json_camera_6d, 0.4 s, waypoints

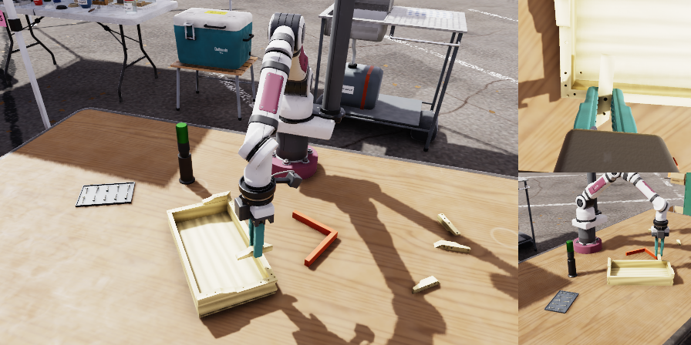R -7 159 822, -2 82 57, -37 -53 76, 13. Camera 688, 2 -83 -56
{"arm": {"position": [-0.007, 0.159, 0.822], "rotation": [-0.927, 0.195, -0.320, -0.374, -0.534, 0.759], "gripper": 0.013}}

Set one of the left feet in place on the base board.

{"arm": {"position": [0.004, 0.205, 0.795], "rotation": [-0.927, 0.191, -0.324, -0.375, -0.520, 0.768], "gripper": 0.000}}
